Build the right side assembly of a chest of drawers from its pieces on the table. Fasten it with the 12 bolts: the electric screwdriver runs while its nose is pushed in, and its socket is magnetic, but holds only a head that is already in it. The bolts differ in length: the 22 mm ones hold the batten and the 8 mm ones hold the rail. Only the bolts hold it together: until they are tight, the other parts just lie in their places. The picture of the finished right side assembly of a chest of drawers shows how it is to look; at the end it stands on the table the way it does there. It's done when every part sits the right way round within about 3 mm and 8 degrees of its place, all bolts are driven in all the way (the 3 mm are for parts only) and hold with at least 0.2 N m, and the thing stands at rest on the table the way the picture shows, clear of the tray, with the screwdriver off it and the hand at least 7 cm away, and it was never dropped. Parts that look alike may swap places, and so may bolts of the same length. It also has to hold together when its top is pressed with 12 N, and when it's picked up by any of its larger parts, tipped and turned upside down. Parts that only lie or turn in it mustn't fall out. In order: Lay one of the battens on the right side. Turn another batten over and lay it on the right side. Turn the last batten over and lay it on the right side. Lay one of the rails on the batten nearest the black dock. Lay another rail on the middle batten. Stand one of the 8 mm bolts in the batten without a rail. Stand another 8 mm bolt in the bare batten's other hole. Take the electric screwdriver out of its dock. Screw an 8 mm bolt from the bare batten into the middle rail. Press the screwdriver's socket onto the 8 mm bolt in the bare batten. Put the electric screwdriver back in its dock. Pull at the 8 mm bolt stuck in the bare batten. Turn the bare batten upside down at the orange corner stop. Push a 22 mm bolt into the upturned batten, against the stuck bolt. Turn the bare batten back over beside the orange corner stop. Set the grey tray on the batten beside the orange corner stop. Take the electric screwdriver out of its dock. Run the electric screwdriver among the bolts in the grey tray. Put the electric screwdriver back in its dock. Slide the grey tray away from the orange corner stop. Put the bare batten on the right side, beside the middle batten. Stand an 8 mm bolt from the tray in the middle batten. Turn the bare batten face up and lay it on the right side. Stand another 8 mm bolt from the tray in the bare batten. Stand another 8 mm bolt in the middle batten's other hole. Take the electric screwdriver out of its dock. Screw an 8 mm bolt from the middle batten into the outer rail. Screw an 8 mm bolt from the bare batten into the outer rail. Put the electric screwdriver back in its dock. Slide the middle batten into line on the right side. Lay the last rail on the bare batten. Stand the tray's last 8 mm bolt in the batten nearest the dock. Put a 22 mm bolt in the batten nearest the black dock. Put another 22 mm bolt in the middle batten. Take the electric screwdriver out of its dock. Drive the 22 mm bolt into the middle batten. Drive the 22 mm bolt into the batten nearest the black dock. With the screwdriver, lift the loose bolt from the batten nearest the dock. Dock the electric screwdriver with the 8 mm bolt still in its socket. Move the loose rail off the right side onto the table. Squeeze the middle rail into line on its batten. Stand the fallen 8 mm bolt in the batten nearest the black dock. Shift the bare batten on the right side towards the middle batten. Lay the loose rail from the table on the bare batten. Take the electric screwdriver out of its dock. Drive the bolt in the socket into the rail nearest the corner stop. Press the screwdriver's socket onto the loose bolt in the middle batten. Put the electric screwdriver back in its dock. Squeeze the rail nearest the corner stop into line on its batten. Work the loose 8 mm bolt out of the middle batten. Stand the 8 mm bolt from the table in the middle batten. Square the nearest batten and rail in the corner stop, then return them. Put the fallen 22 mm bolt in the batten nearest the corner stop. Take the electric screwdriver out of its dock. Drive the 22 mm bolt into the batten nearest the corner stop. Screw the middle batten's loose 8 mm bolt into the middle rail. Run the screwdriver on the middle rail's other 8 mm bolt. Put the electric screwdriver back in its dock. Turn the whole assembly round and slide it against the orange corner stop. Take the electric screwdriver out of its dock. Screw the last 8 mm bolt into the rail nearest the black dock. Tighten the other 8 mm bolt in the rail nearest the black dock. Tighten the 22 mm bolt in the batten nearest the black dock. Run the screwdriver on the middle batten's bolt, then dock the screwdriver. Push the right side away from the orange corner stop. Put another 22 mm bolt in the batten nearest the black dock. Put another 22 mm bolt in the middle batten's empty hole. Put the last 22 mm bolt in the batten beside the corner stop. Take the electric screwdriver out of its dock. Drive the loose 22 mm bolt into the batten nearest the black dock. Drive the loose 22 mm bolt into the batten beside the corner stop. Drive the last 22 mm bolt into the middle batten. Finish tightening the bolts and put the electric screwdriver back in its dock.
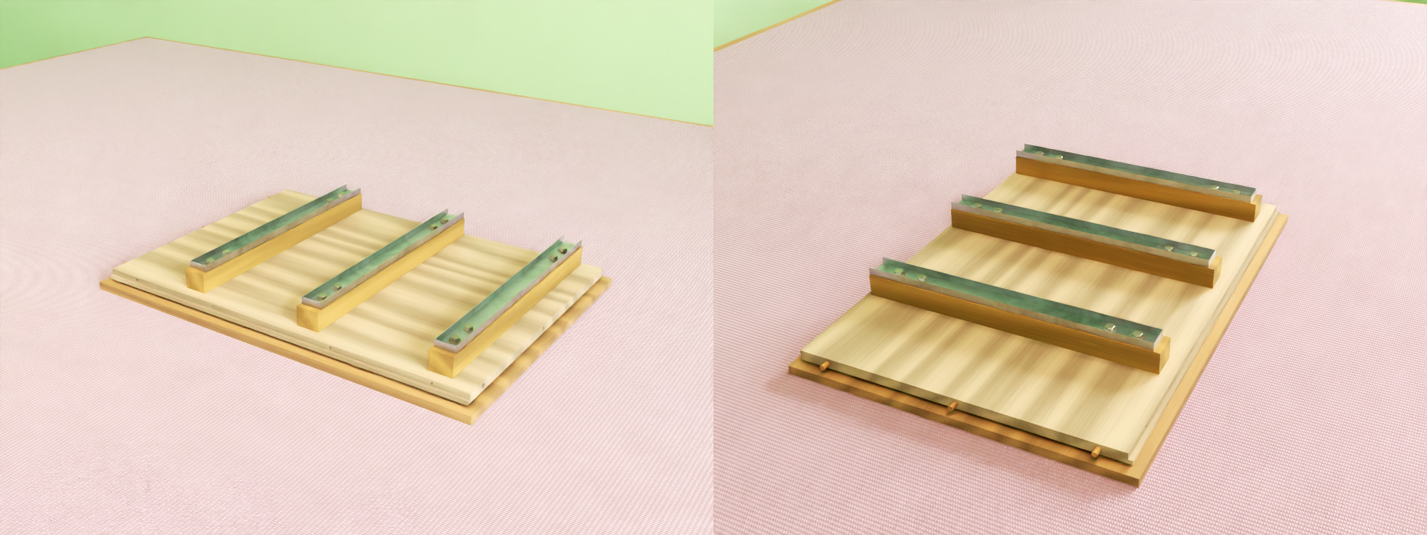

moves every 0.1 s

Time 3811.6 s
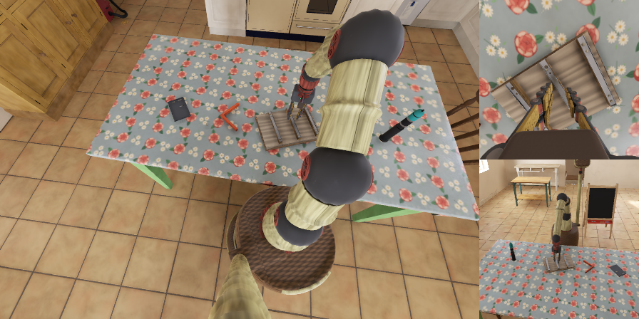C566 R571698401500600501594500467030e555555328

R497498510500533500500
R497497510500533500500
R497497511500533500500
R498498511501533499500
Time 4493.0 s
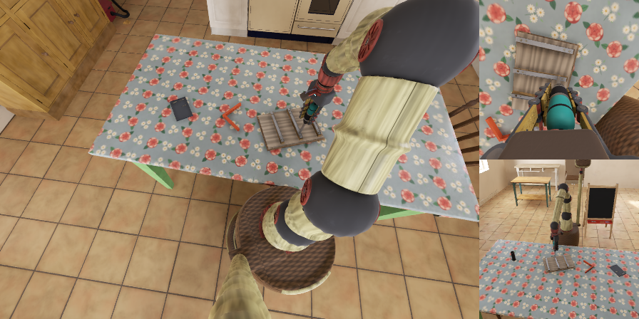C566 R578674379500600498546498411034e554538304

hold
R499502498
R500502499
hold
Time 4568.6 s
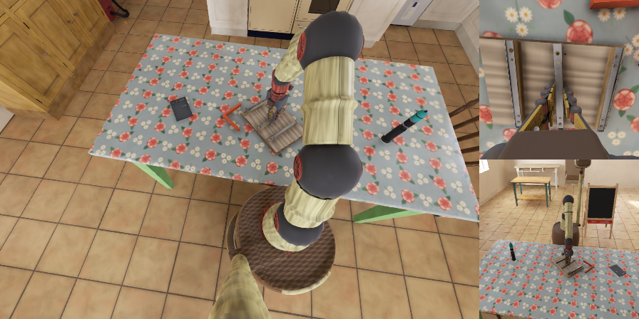C566 R543706402500600500434500575016e542559333

hold
hold
hold
hold
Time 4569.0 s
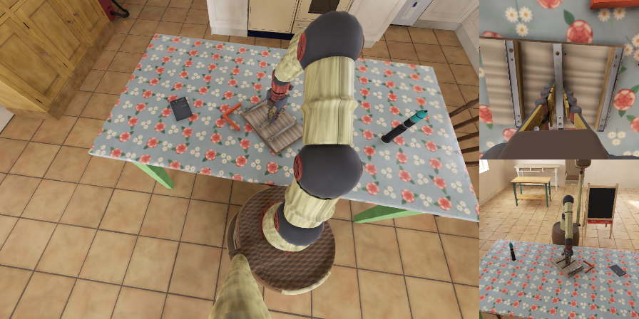C566 R543706402500600500434500575016e542559333

hold
hold
hold
hold
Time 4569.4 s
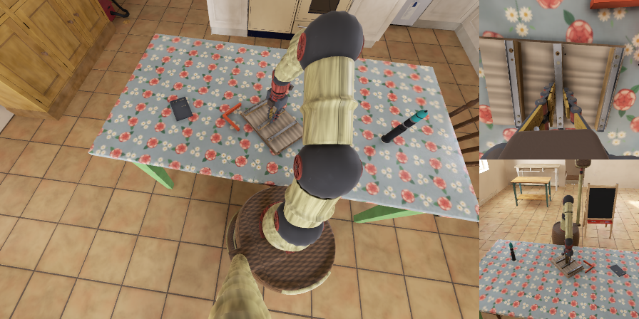C566 R543706402500600500434500575016e542559333

hold
hold
hold
hold
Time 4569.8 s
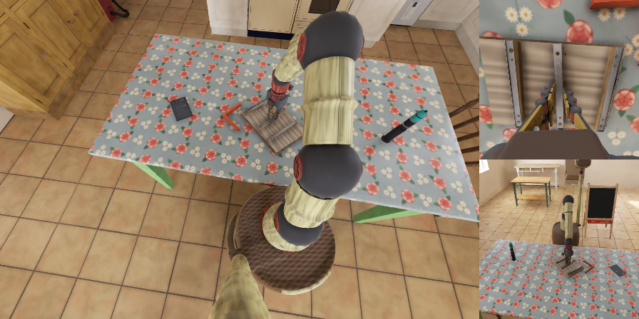C566 R543706402500600500434500575016e542559333

hold
hold
hold
hold
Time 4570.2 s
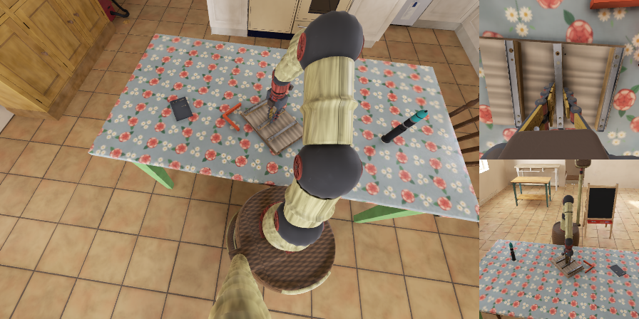C566 R543706402500600500434500575016e542559333

hold
hold
hold
hold
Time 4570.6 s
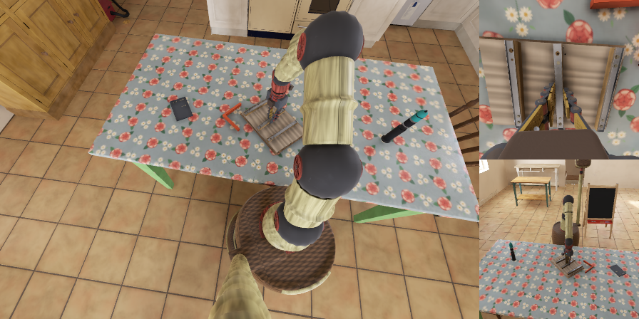C566 R543706402500600500434500575016e542559333

hold
hold
hold
hold
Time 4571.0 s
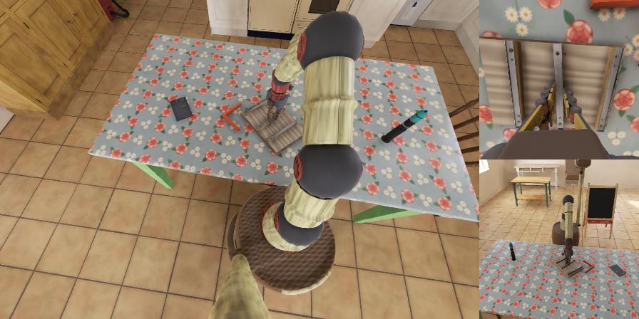C566 R543706402500600500434500575016e542559333

hold
hold
hold
hold
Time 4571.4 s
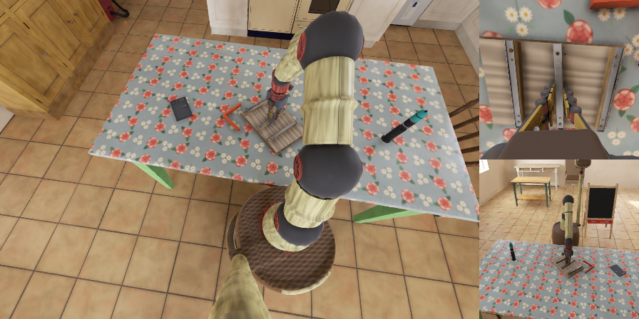C566 R543706402500600500434500575016e542559333

hold
hold
hold
hold
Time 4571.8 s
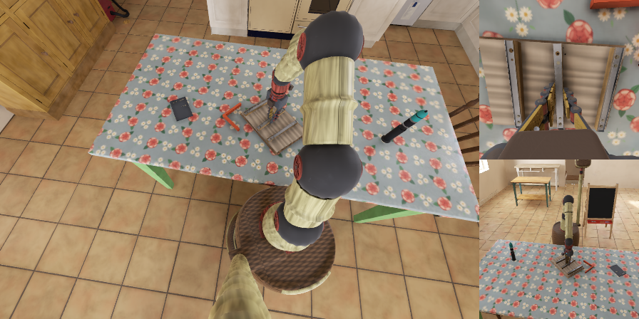C566 R543706402500600500434500575016e542559333

hold
hold
hold
hold
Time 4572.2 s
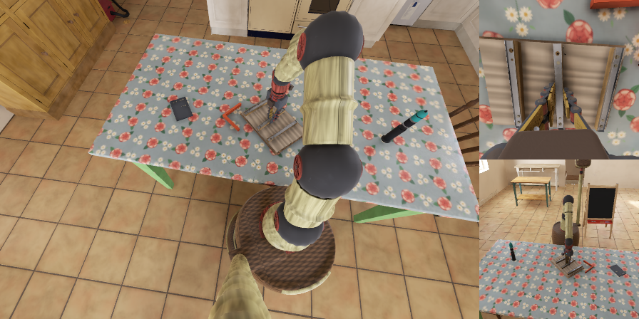C566 R543706402500600500434500575016e542559333

hold
hold
hold
hold
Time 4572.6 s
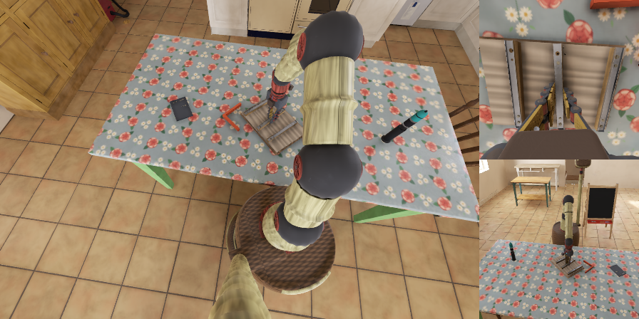C566 R543706402500600500434500575016e542559333

hold
hold
hold
hold
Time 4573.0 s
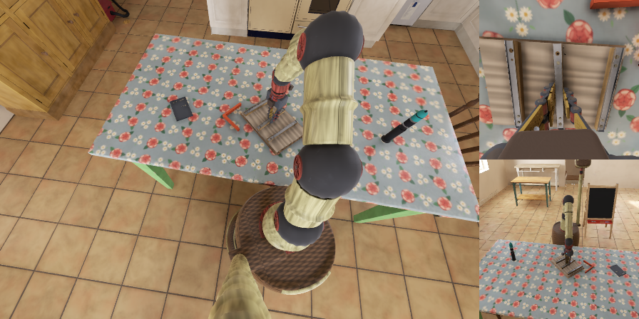C566 R543706402500600500434500575016e542559333

hold
hold
hold
hold
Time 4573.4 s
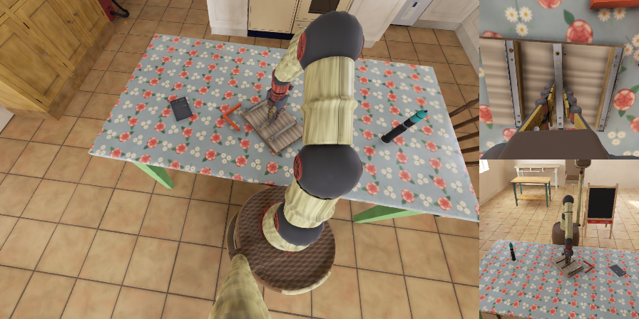C566 R543706402500600500434500575016e542559333

hold
hold
hold
hold
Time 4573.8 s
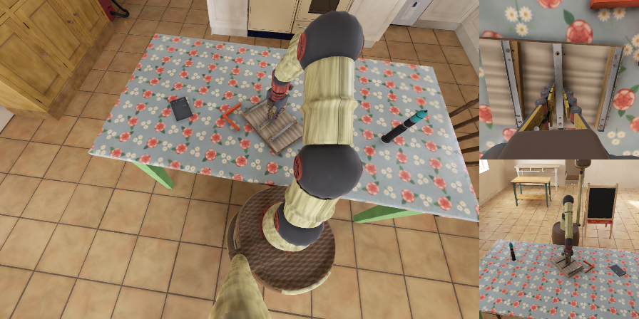C566 R543706403500600501434500575016e542559333

hold
hold
hold
hold
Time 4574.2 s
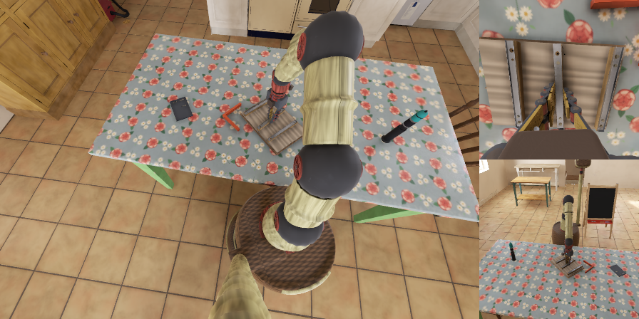C566 R543706402500600500434500575016e542559333

hold
hold
hold
hold
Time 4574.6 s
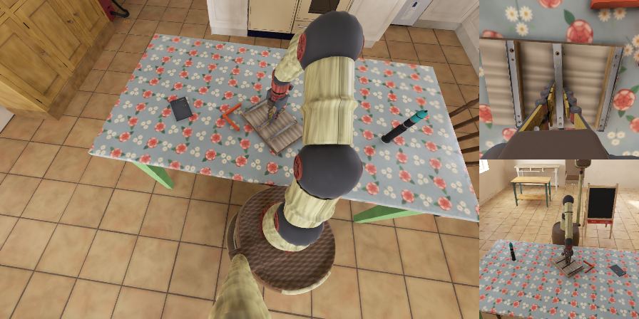C566 R543706402500600500434500575016e542559333

hold
hold
hold
hold
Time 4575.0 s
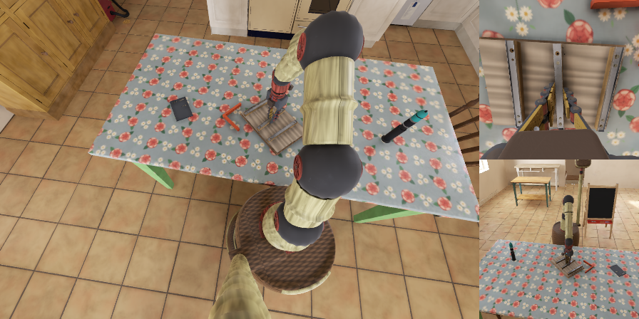C566 R543706402500600500434500575016e542558332

hold
hold
hold
hold
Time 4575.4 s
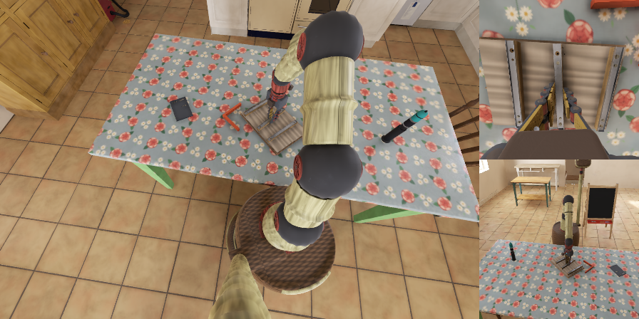C566 R543706402500600500434500575016e542558332

hold
hold
hold
hold
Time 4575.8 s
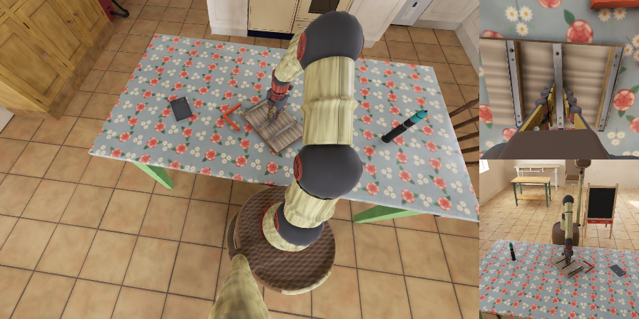C566 R543706402500600500434500575016e542558332

hold
hold
hold
hold
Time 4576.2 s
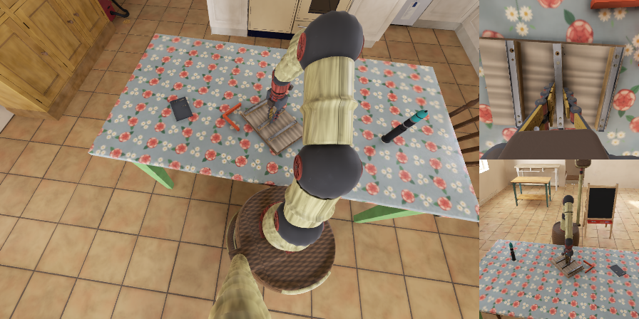C566 R543706402500600500434500575016e542558332

hold
hold
hold
hold
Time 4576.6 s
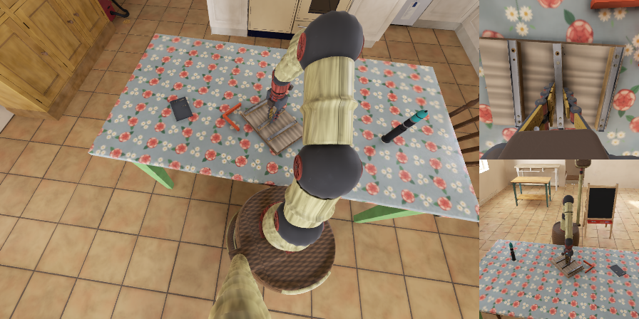C566 R543706402500600501434500575016e542558332

hold
hold
hold
hold
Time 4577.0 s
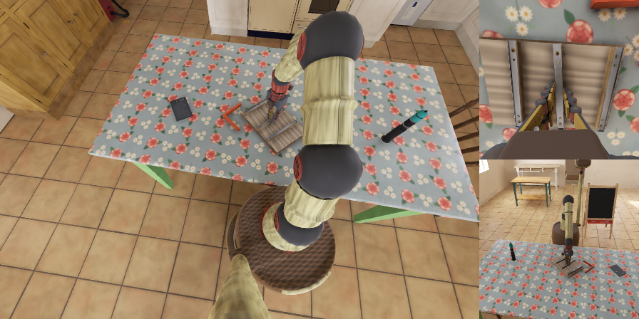C566 R543706402500600501434500575016e542558332

hold
hold
hold
hold
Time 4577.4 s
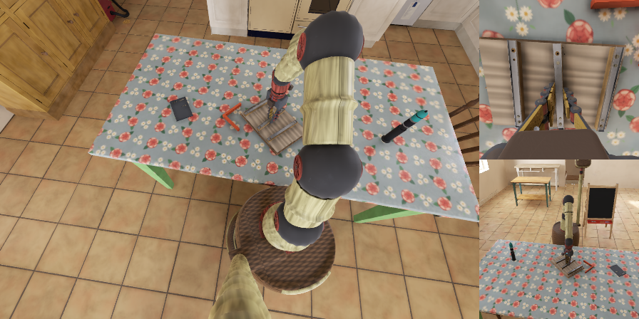C566 R543706402500600501434500575016e542558332

hold
hold
hold
hold
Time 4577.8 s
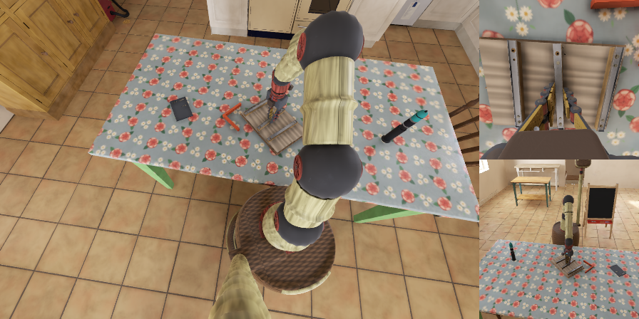C566 R543706402500600501434500575016e542558332

hold
hold
hold
hold
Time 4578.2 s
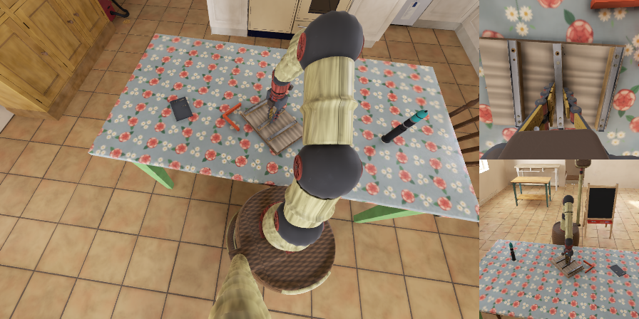C566 R543706402500600501434500575016e542558332

hold
hold
hold
hold
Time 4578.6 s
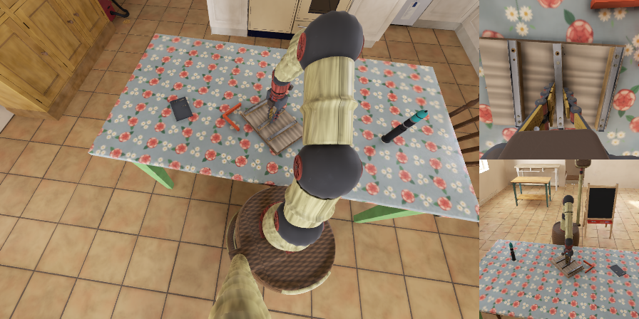C566 R543706402500600501434500575016e542558332

hold
hold
hold
hold
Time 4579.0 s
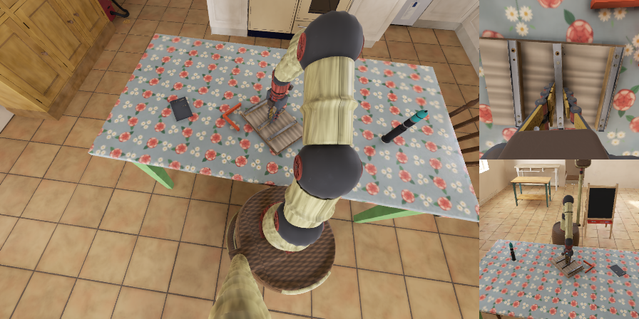C566 R543706402500600501434500575016e542558332

hold
hold
hold
hold
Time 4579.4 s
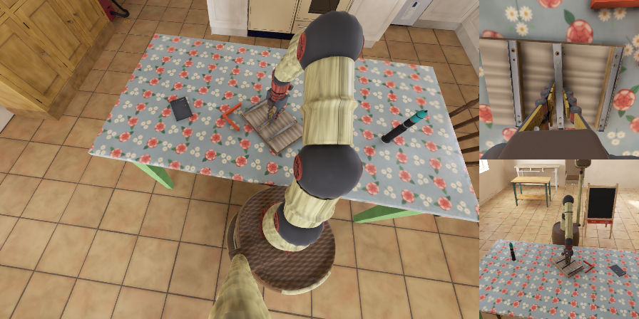C566 R543706402500600501434500575016e542558332

hold
hold
hold
hold
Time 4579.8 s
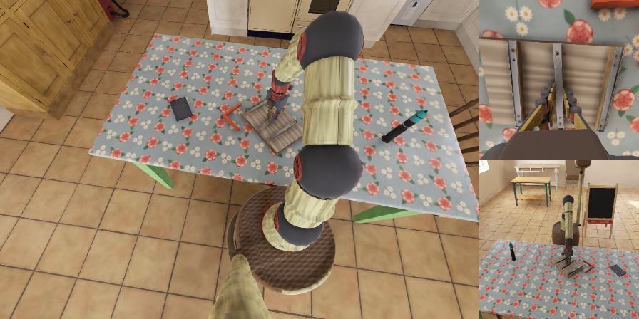C566 R543706402500600501434500575016e542558332

hold
hold
hold
hold
